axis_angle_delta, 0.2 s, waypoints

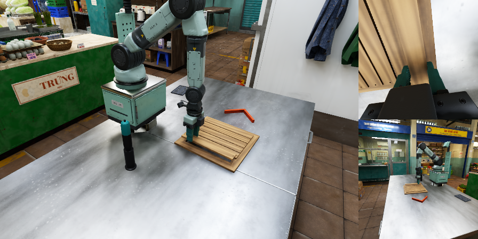R 344 -12 59, 0 0 -100, -7 -100 0, 38. Camera 711 -725 649, -45 72 -53, 84 54 2

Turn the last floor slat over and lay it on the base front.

position: 0.0 0.0 -0.2; rotation: -0.10 -0.99 -0.06 0.1; gripper: 2.8
